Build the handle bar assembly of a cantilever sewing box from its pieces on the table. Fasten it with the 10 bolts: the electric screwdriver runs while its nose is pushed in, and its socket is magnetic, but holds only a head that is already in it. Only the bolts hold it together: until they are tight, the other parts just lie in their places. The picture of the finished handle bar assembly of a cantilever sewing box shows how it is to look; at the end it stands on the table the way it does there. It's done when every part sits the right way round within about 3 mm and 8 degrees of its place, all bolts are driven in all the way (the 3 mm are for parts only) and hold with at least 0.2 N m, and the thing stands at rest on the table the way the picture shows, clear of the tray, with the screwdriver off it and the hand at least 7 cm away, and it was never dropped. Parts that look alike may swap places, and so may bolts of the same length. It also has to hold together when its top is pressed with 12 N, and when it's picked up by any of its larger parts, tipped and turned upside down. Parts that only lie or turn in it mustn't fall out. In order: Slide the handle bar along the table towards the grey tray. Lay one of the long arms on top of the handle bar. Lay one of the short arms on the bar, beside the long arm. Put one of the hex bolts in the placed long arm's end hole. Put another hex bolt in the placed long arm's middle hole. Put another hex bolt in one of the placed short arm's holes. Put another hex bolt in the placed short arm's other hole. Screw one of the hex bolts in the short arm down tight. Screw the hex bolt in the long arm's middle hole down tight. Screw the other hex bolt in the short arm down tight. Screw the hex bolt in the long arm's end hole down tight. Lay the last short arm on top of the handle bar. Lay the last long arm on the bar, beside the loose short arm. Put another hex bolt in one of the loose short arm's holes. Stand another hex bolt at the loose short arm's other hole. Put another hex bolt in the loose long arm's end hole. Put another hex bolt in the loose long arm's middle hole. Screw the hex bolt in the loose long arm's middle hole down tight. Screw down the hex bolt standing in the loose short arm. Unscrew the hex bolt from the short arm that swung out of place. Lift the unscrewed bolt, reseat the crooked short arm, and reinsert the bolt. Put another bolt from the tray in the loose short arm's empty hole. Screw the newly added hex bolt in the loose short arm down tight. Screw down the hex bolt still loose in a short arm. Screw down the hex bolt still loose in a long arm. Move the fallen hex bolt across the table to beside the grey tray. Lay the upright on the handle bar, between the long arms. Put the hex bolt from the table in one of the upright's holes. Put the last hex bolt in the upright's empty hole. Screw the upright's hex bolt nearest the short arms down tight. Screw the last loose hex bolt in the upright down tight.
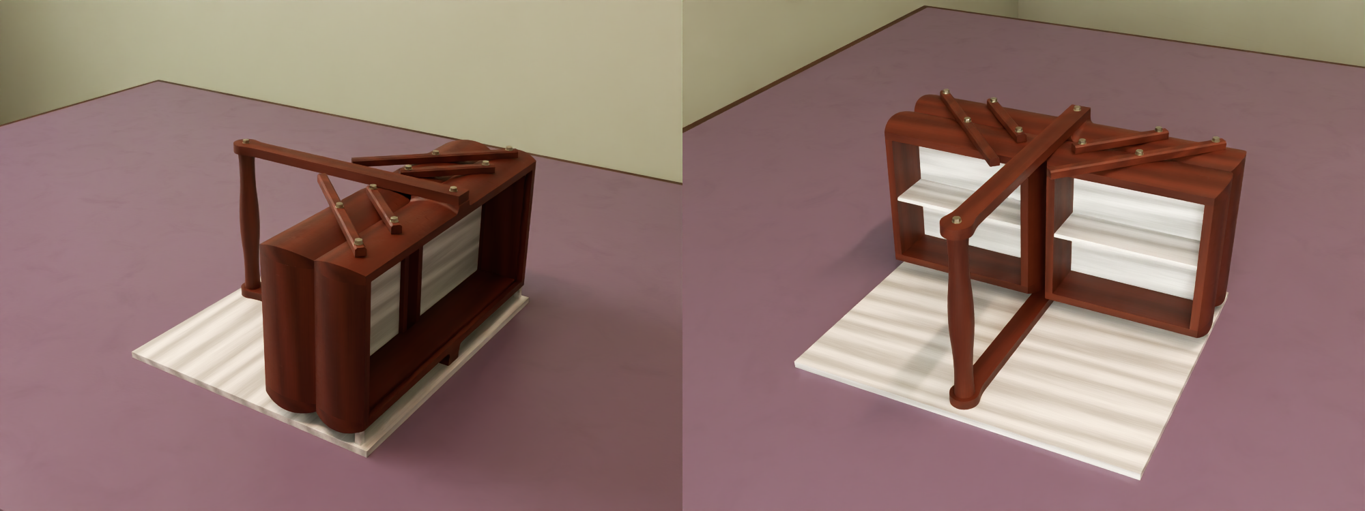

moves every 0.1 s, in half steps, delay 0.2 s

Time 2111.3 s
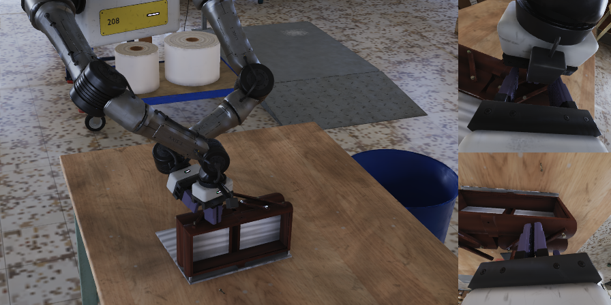C527 R497749638498600498424497435005e432653627 L494740643562537431426499433054e524687722

L500504500502500501460
L497502503500500500460
L496504505
hold
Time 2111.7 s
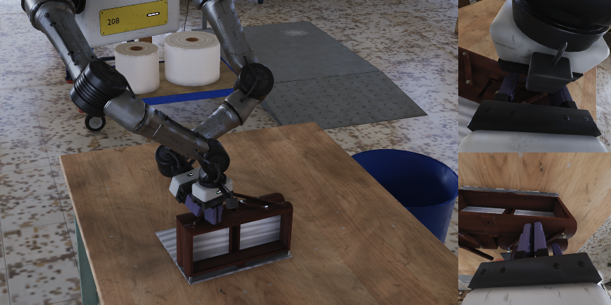C527 R497749638498600498424497435005e432653627 L496740641562537431426499433054e524687721

hold
hold
L495502506502500501460
L495502506502500501460
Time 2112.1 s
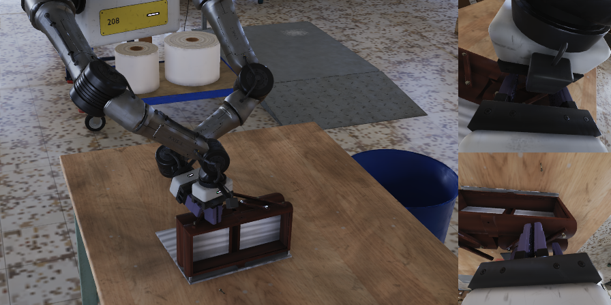C527 R497749638498600498424497435005e432653627 L496741641562537431426499433043e524687721

L495502506500500500465
hold
hold
hold
